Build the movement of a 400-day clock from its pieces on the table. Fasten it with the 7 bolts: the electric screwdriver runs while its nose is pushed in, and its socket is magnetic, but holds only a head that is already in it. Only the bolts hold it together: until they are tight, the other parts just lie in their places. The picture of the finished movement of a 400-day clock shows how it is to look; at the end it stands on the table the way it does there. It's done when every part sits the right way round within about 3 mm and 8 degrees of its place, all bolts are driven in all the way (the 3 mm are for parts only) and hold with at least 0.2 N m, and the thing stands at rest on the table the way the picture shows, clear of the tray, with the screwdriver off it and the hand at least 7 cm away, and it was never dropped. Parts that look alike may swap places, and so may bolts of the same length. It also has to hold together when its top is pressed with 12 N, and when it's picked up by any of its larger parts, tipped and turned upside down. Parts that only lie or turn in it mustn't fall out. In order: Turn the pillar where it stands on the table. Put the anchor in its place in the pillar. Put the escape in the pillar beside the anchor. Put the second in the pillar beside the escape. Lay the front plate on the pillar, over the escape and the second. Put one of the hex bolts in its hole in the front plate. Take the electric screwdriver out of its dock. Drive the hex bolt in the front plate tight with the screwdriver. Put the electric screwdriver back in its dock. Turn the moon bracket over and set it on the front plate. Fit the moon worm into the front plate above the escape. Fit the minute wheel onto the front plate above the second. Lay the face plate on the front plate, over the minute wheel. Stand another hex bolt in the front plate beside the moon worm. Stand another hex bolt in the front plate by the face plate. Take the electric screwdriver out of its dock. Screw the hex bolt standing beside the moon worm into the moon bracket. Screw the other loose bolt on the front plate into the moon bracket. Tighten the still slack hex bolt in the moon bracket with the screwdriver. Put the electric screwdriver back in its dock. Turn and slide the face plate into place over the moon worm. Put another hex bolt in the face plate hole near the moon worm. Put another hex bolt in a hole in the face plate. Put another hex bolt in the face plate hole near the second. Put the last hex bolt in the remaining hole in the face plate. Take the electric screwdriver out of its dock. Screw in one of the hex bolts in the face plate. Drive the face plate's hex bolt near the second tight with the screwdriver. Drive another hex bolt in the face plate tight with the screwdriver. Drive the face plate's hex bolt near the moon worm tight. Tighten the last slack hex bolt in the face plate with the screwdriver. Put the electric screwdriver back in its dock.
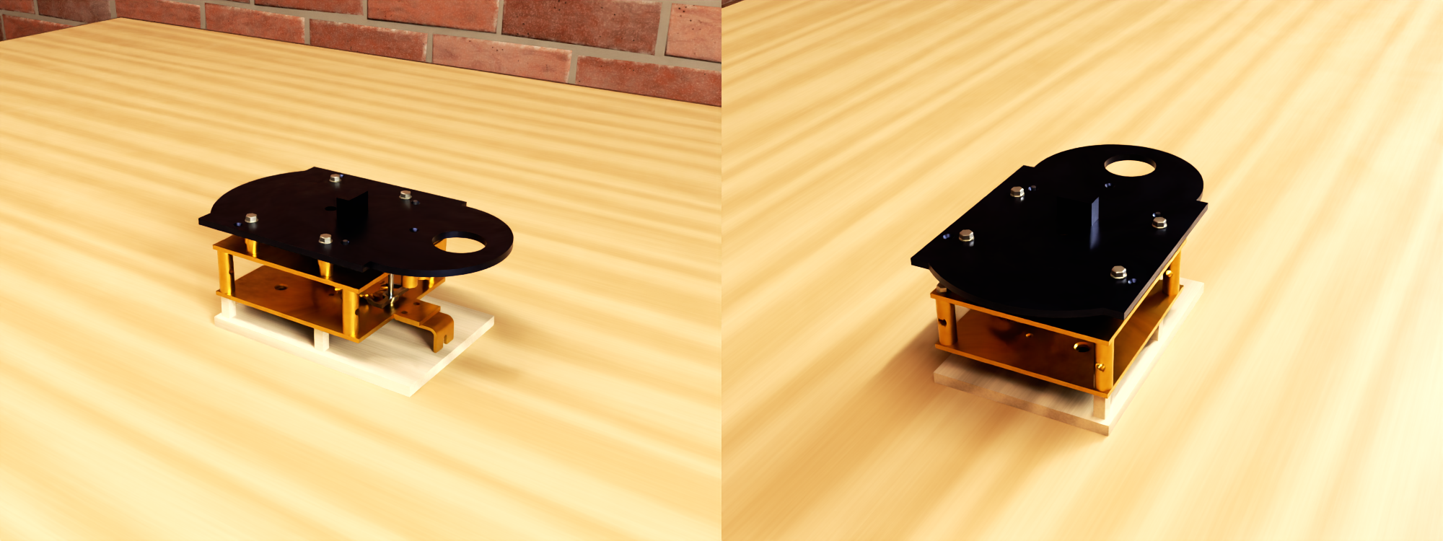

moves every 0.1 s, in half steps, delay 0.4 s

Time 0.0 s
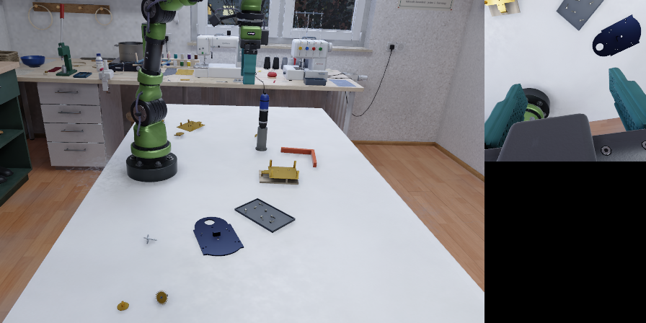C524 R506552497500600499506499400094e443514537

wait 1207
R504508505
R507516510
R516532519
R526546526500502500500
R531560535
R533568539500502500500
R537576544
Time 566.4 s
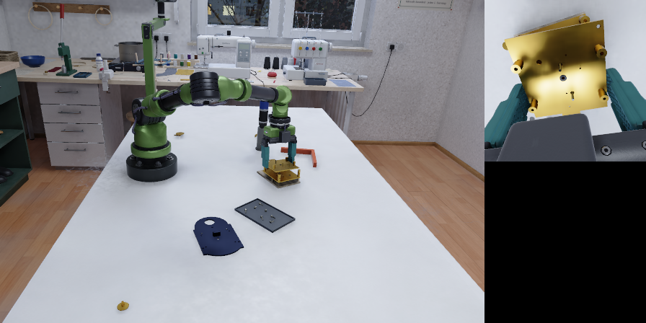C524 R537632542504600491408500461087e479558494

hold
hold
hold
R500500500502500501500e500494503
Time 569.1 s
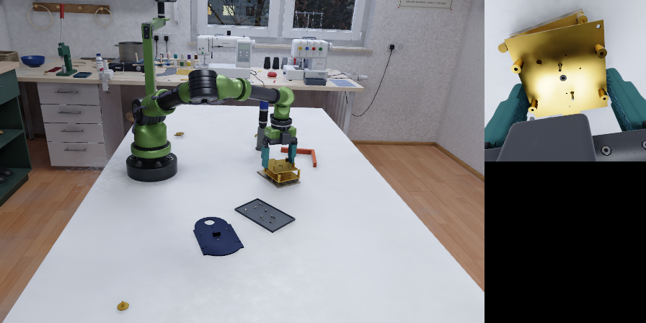C524 R537632542501600497407500462087e478557494

hold
hold
hold
hold
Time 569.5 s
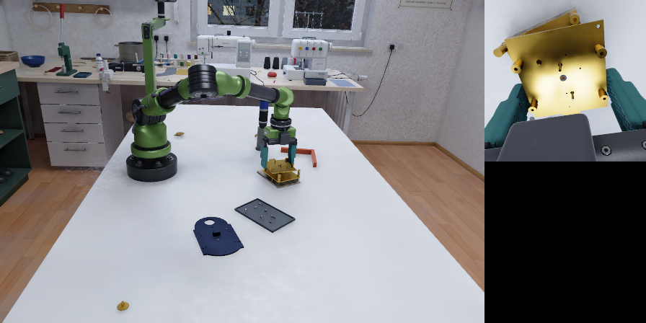C524 R536632542500600497404500470087e478554495

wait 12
R502500501500494500500
R506500502500480500500e503490510
R509500501497466500500
R510500503497456500500e507486517
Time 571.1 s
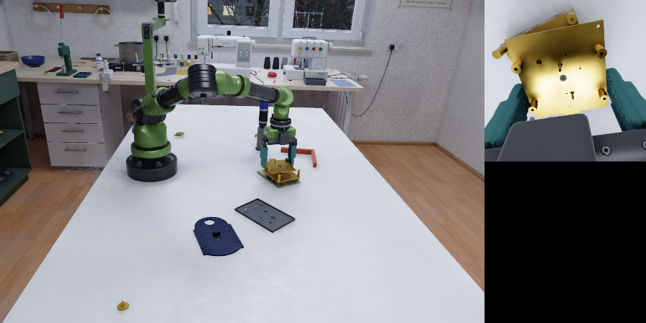C524 R536632542501600497404500471087e478554495

R512500501497458500500
R510500500497472500500
R504500501500486500500e503494507
hold
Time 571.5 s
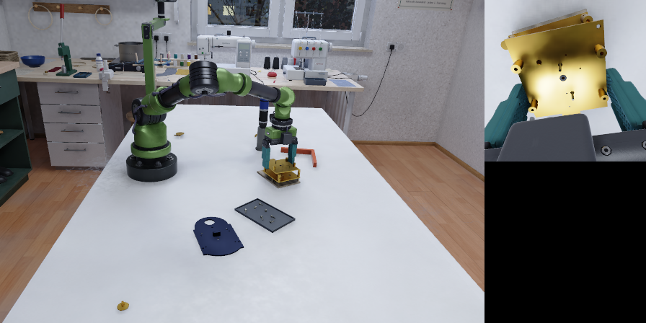C524 R537632542501600496413499450087e479552498

hold
hold
hold
hold
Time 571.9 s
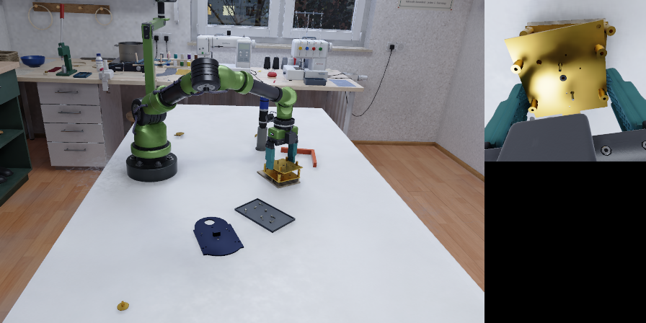C524 R539632542501600496421498438087e479551500

hold
hold
hold
R500500500502498501500
R502502501505494504500e502500501
R502502501506494505500
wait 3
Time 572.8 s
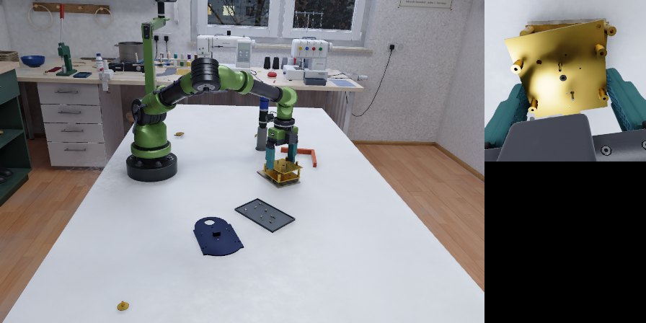C524 R539632542500600498422499437087e479551499

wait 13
R497500500500504500500
R496500499500516500500e495490504
R494498495500526500500
R495498496500526500500e494486505
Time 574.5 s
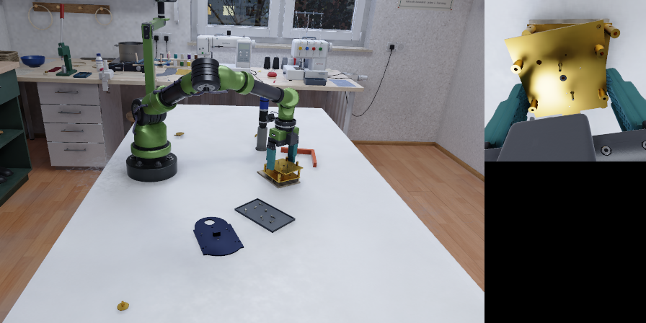C524 R539632542499600499423499436087e479551499

hold
R500498500500504500500
hold
hold
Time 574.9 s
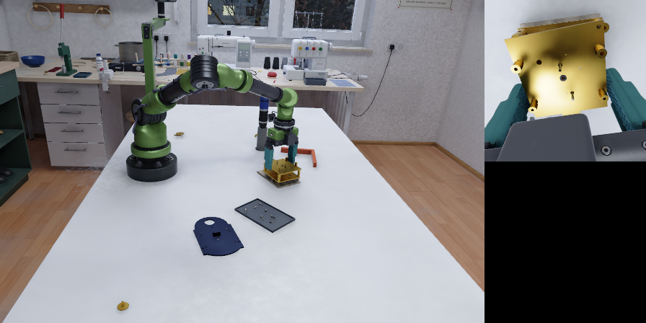C524 R538632542499600500414499449087e478549500

hold
hold
hold
hold
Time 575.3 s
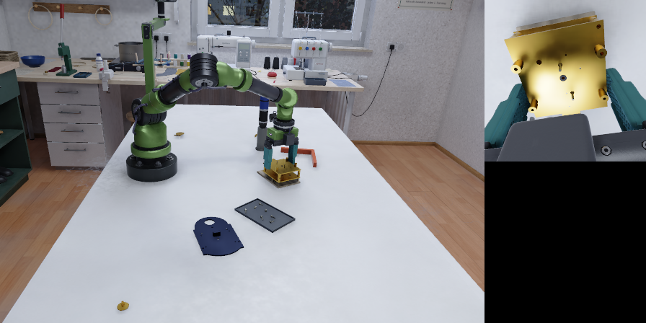C524 R538632542499600500413499450087e478548500

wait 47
R498500499e499490509
R498500499500498500500e497482515
hold
R500498500
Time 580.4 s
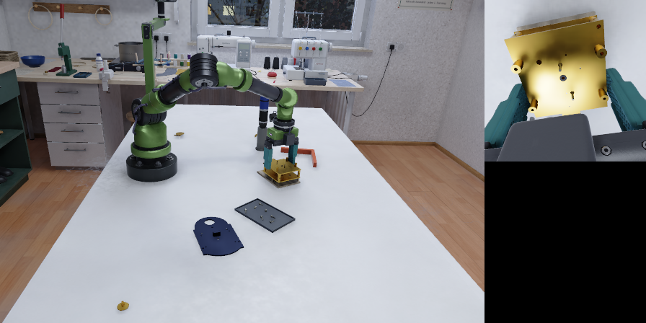C524 R538632542499600500413499450087e478548500

hold
hold
hold
hold
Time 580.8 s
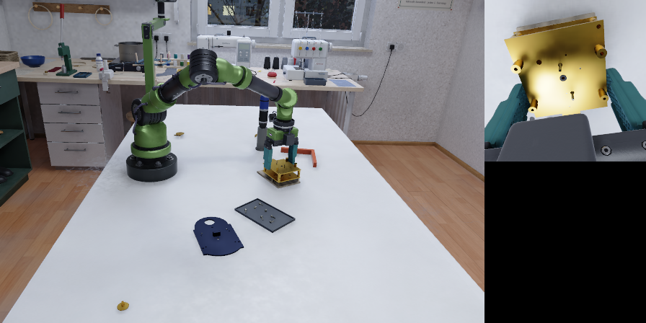C524 R538632542499600500414499449087e478546502

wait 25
Re498494506
R500500500e499488512
Re498486513
hold
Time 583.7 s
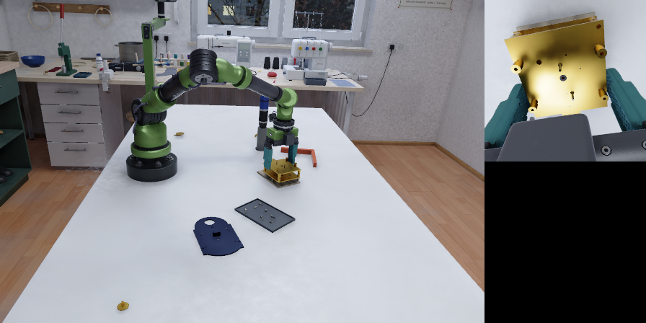C524 R538632542499600500414499449087e478546502

hold
hold
hold
hold
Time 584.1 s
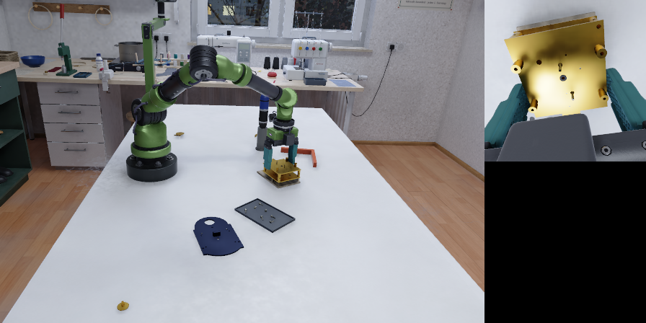C524 R538632542499600500414499449087e478544504

hold
hold
hold
hold
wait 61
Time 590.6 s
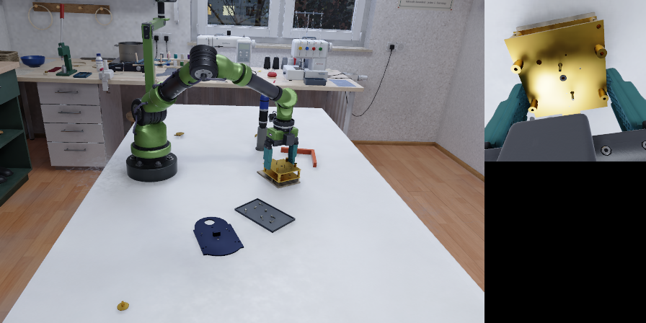C524 R538632542499600500414499449087e478544504

hold
hold
hold
hold
hold
hold
R500500500500500500514
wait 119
R500498500
R500492500
R500482500
R500470500
R499462492500506500500
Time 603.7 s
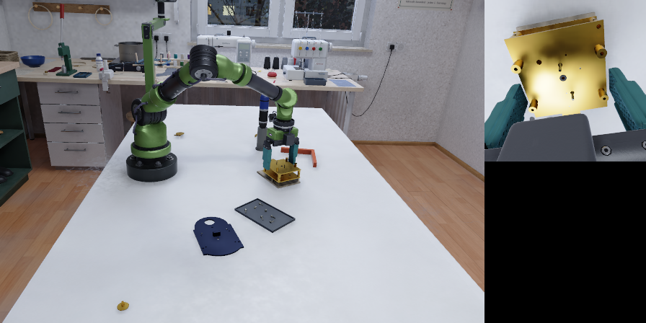C524 R538632542499600500414499449094e478544504

R494460471500520500500
R489464450500536500494
R486474428500548500500e455468497
R482480413500556500492e453458513
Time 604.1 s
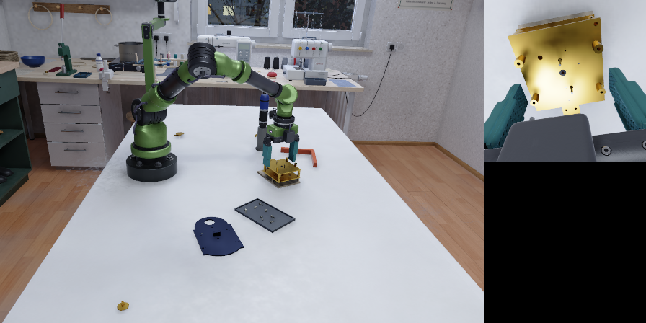C524 R538627542499600500414499450094e475541505

R480482404500564500500e458456524
R482482403500566500497e466462530
R485480405500564500500e477470532
R484478407499564502500e486476529
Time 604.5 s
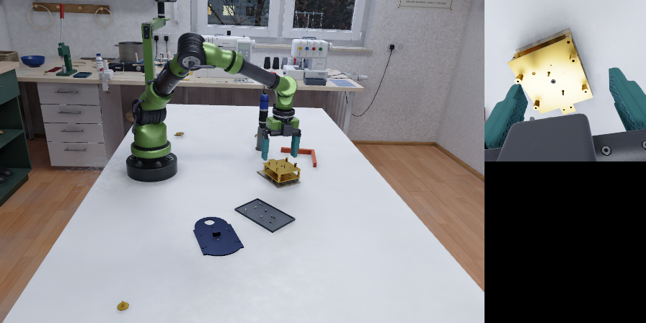C524 R535621529499600500403499477092e466533505

R485478405497564500500e494484525
R485478408498562499500e498490516
R488480422500554500500e502496511
R489486440500542500503
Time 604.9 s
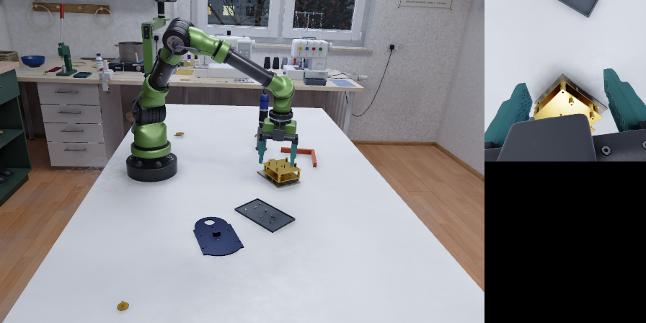C524 R531616508499600501403499526083e460527512

R492490460499528502500
R493494475499516502500
R497498490500506500494
hold
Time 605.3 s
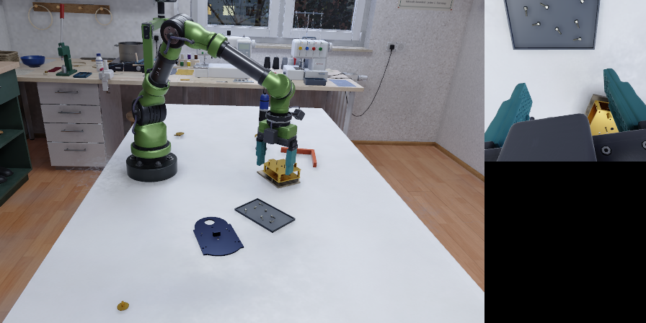C524 R528612490500600501424499564083e460525514

hold
R500500500498500499505
hold
R500500500500500500500
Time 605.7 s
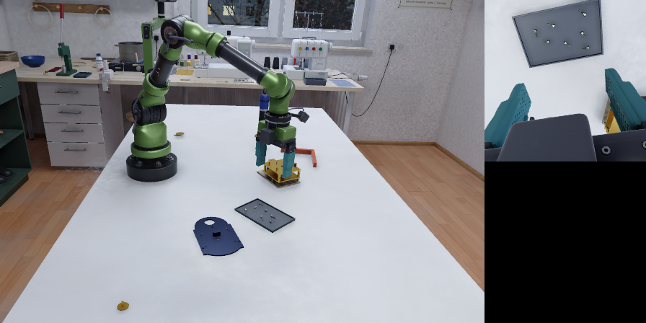C524 R527611485499600501431499572086e460526513

hold
hold
hold
hold
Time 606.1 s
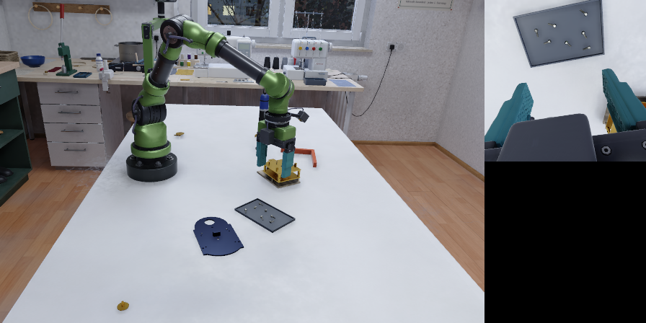C524 R527611485500600500431500572080e460526513

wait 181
R500502500500498500495
R498506499500492500500
R495514496500484500481
R493524493500472500500e505504496
R491532491500458500480
R487542491500446500500e507508493
R485548487500438500487e510508493
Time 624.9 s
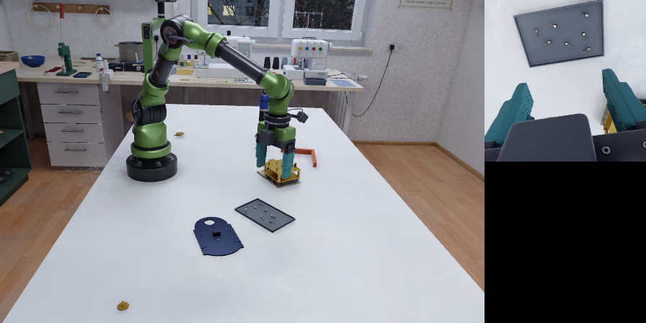C524 R527612485500600500427500568069e460526513

R487552488500434500500
R487552488500434500488e511512488
R485552487500434500500
R486550485500436500500
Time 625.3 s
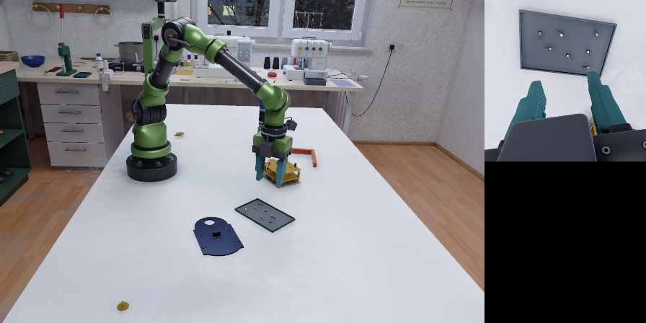C524 R524621483499600500406499535035e462527511

R488544486500444500500e509514484
R491534491500454500500
R496524495500468500500
R498514496500482500503
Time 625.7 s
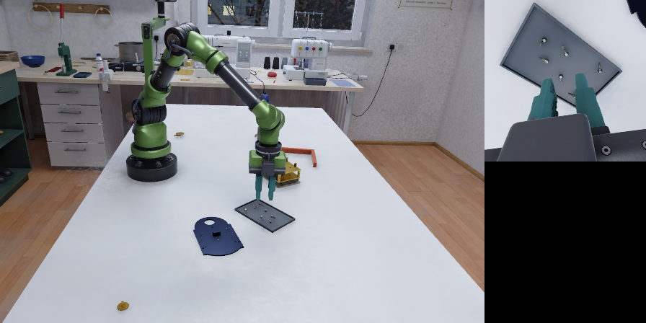C524 R521632480499600500401499486023e464531507

R498506499498492499500
hold
R500500500500500500496
hold
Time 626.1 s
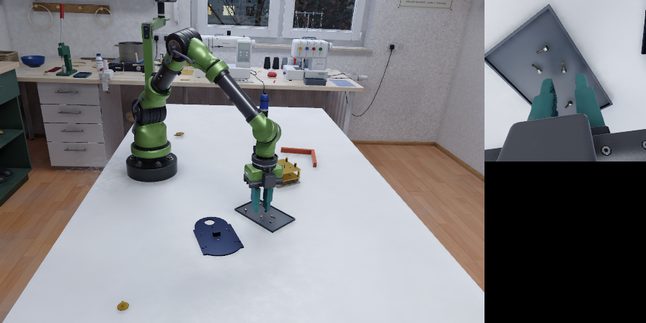C524 R520638478499600500408499462023e465533505

hold
R500500500500500500506
hold
hold
hold
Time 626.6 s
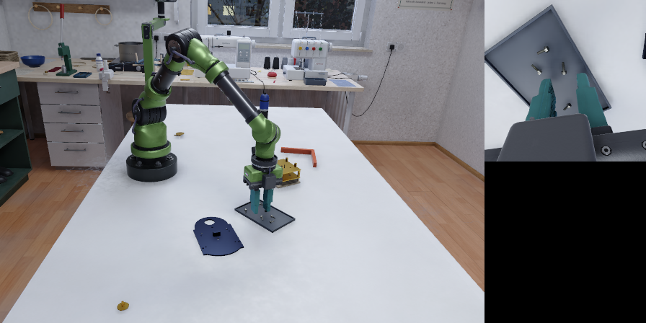C524 R520638478500600500408499461022e465533505

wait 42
R500506500500504500488
R500516500500510500500
R500524500500510500500
R500524500500506500500
R500516500
hold
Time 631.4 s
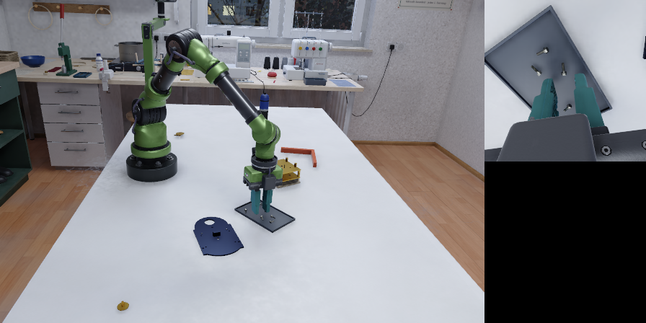C524 R520640478499600500407499464022e466534505

hold
hold
hold
hold
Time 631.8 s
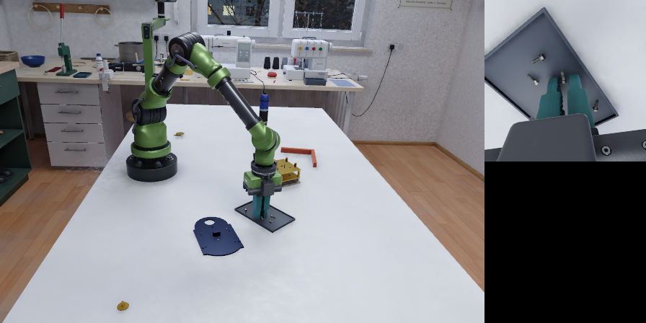C524 R520643478500600499406499467010e467535504

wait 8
R500502500500500500490
hold
R500500500
hold
hold
hold
hold
hold
hold
hold
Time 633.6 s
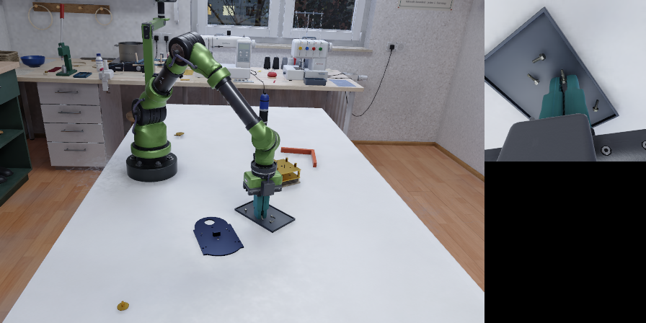C524 R520643478500600500406499466006e467535504

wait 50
R500498500
R500494500
R500484503502500501500
R501472508506500502500
R506460522515502506500
R515452548535506513500
R520452571553508519500
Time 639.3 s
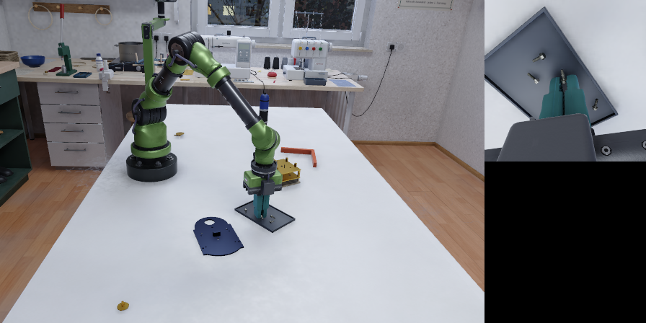C524 R520641478499600500406499466006e467535504

R525464582563508519500
R525476585566508518500
R526484583564508517500
R527484582563508516500
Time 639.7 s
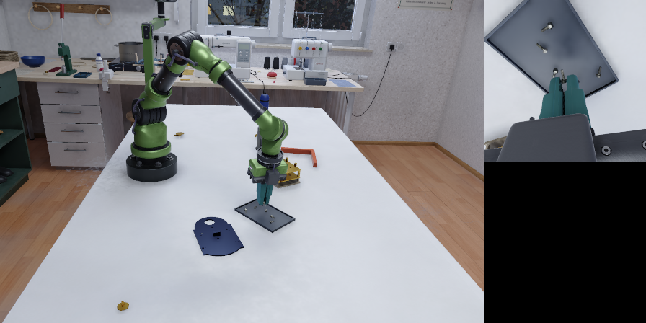C524 R522632488491597524405499470006e467537503

R528482580565508515500
R526478576565508515500
R527474572564508514500
R524476562556508511500
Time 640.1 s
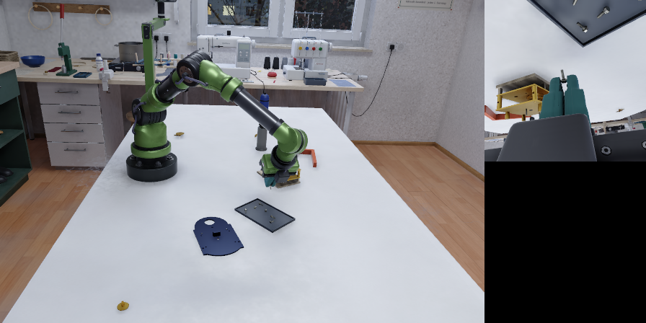C524 R528627506483573566403500475006e475550495

R519486548546508508500
R514498535531506505500
R509512519515502503500
R504520505
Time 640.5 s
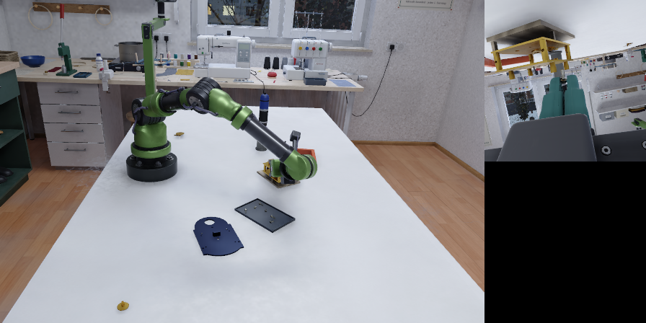C524 R534622521482534592402500481006e480566491

R502516501500500500500
R500510500
hold
hold
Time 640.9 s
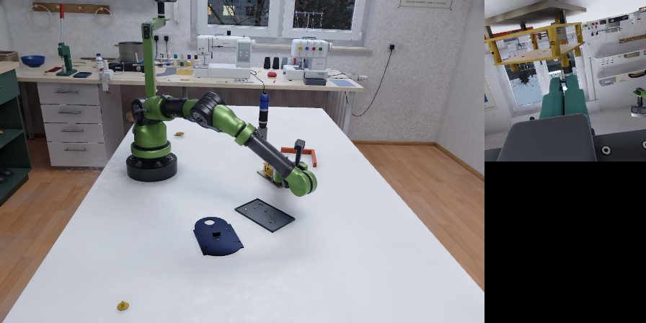C524 R536624526483519597401500483006e482573490

R500500500
hold
hold
hold
hold
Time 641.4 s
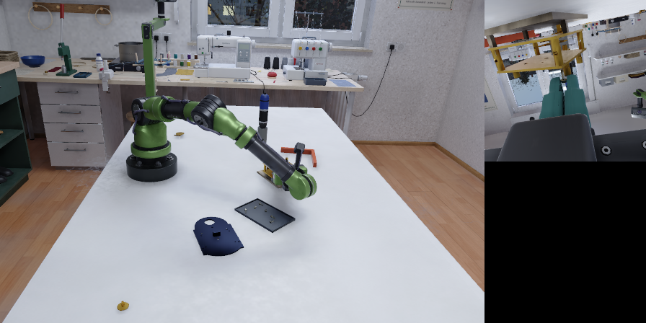C524 R536625526483519597401500483006e483573490

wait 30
R501500498
R502502497500502500500
hold
hold
hold
hold
hold
hold
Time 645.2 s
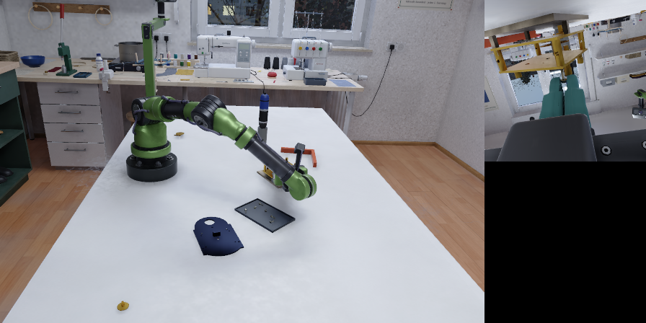C524 R536625525484519597401500484006e483574490

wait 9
R500506500
R500512500
R500510500
hold
hold
hold
hold
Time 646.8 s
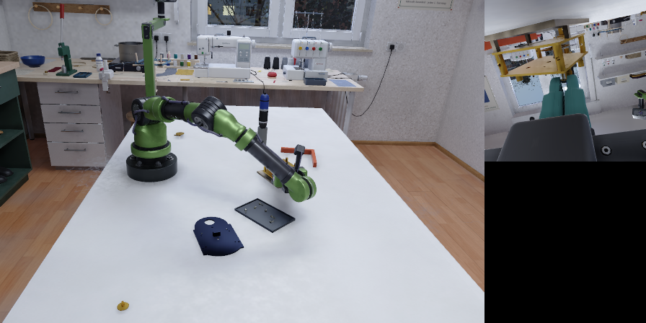C524 R536627525484519597401500484006e483575490

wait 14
R500500500500500500518
hold
hold
hold
hold
hold
hold
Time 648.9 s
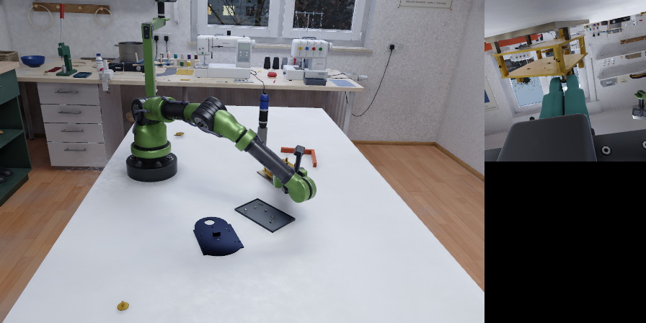C524 R536627525484519597401500484020e483575490

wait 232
R500498500
R500494500
R501484498
R501474496
R501458491
R499444492496498499504
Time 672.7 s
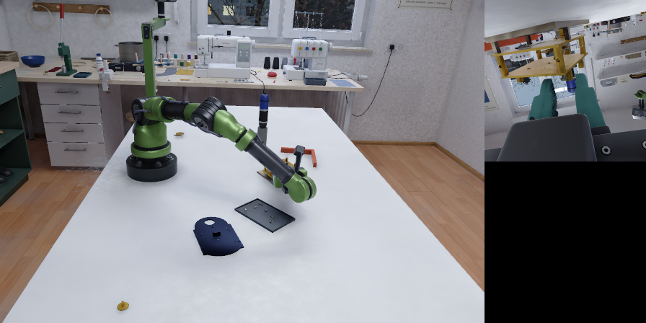C524 R536627525484519597401500484024e483574490

R496426505491494499500
R495414521490492497506
R495408531490490497500
R495406531488490496503
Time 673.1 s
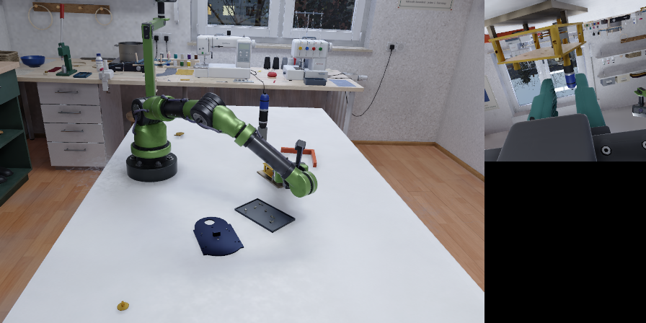C524 R537619524484520597401500484024e481569490

R493402534485488497500
R492402539484488495504
R493416544480486493500
R492434549477484494506
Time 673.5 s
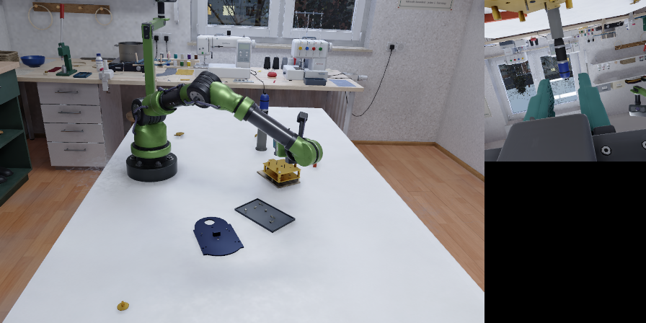C524 R535601529479528594403500478033e478553496

R490458555474482491500
R490478562474478488506
R488492575469474485500
R487500587464472481506
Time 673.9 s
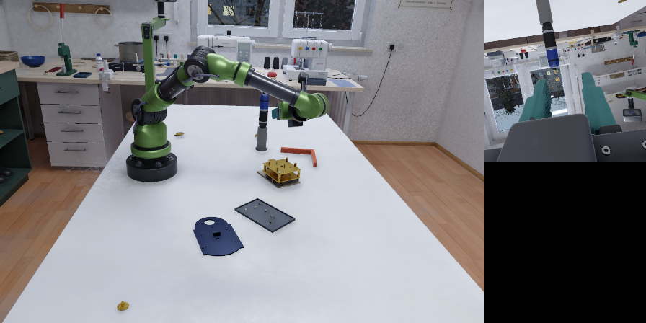C524 R534581537471542586405500468043e476541506

R486504591462472477500
R487506592464470474506
R488506592466470473500e488474561
R486506591466470473505
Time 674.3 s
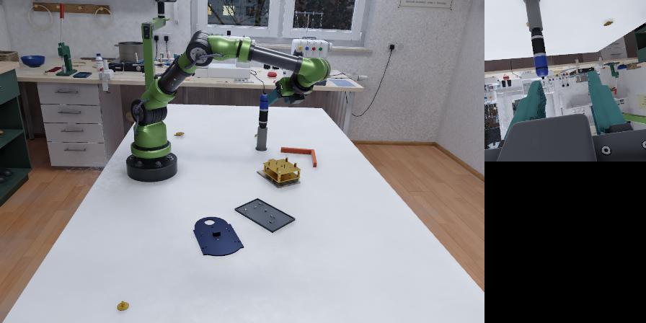C524 R532577550464560572411501454049e476535515

R489504591468470469500
R489504593470470466504
R490508592473472466500
R494512587475472467500
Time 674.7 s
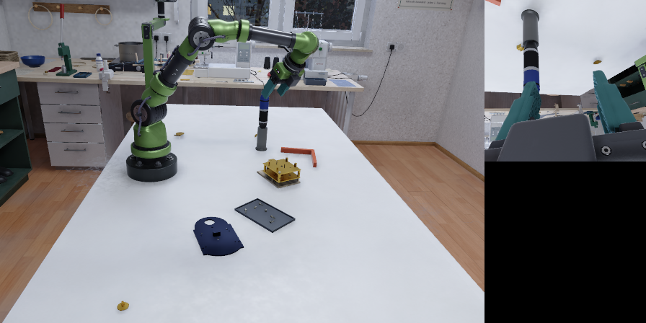C524 R528578572465585540426500433066e473526533

R496514576478476469500
R497514565484480474500
R499510546491486481500
R499506529494490488500
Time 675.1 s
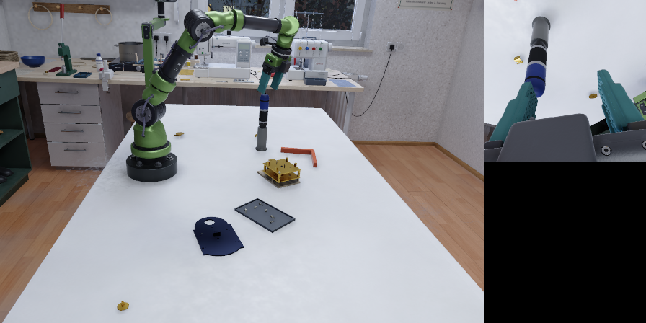C524 R526580592482598513442500418070e470523546

hold
R500500503
hold
hold
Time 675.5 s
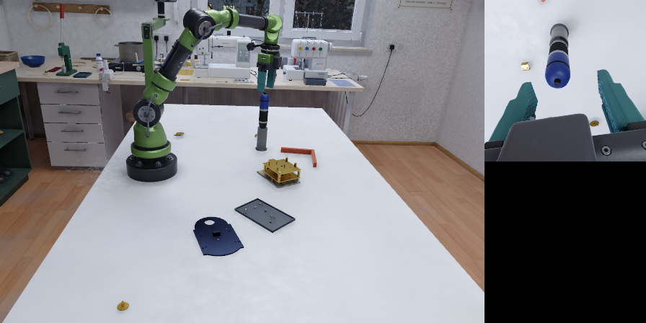C524 R526582605498600500454499411070e469523553

hold
hold
hold
hold
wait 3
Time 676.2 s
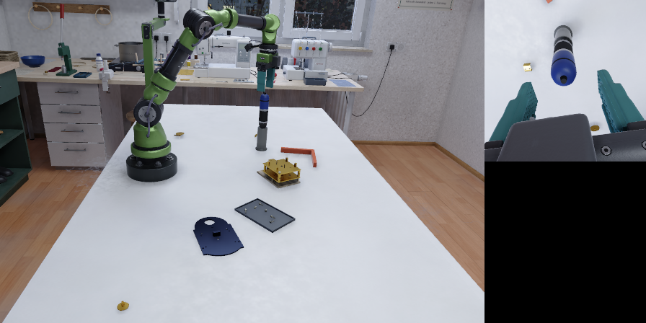C524 R526582606499600499455499411070e469523553

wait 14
R500504500500500500503
R502512501
R502524501500500500494
R500536500
R500544500500500500487
R500552503e515508493
R500556503500500500494
R502554501
